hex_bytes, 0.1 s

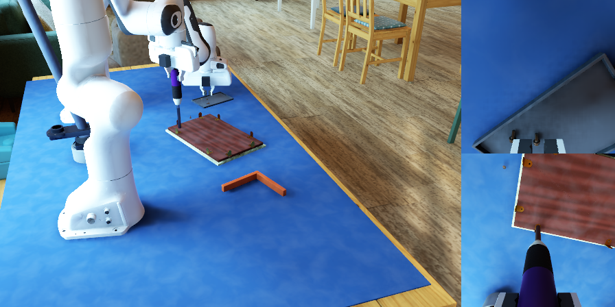R -193 533 1496, 0 100 1, 77 0 -64, 31. L -109 726 1828, 0 100 0, 100 0 -5, 10. Camera 758, -1 49 87, 100 2 0

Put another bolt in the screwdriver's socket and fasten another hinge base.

8007FF8008008007FFFEC8017FE8008008007FFE06
